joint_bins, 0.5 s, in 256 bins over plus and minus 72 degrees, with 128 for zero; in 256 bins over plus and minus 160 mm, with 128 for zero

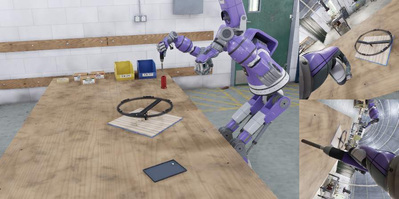R joints 54 57 10 96 109 -67 -119, 574 -353 291, 93 16 -34, -16 99 2, 0, tips 65 96 79, 21 47 90, 5 41 83, -11 35 74. L joints 62 69 8 112 67 -100 23, 468 421 282, 0 0 -100, -99 -13 0, 0, tips 16 -41 106, 20 -50 107, 7 -45 63, -10 -43 56. Torso joints 357. Base. Camera 924 1770 646, -13 -94 -32, -99 15 -4

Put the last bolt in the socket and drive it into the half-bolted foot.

128 128 128 128 128 128 128 0 128 128 128 128 128 128 128 128 128 128 127 127 128 128 128 128 128 128 128 0 128 128 128 128 128 128 128 128 128 128 128 128 128 128 128 128
